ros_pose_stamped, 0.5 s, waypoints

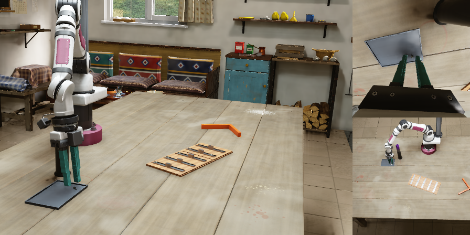R 207 -407 791, 14 -4 -99, 30 95 0, 23. Camera 752 -1339 1242, -26 93 -25, 96 28 4
pose: {position: {x: 0.2065, y: -0.4074, z: 0.7911}, orientation: {x: 0.153, y: 0.986, z: -0.012, w: 0.071}}
gripper: {position: 0.0230}

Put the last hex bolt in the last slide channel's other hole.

pose: {position: {x: 0.2054, y: -0.4036, z: 0.7891}, orientation: {x: 0.132, y: 0.989, z: -0.009, w: 0.067}}
